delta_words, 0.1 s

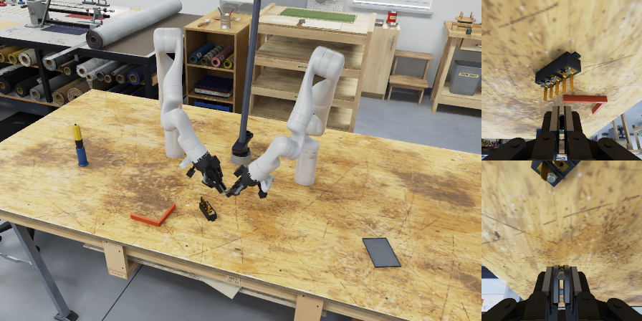R -50 921 1299, 55 82 -17, 31 -1 95, 15. L -8 936 1285, -61 77 20, -31 0 -95, 4. Camera 1078, 2 53 85, 100 -3 0

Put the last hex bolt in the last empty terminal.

R right 2 down 2 near 1 tipaway 0 L right 0 tipaway 0 close 4
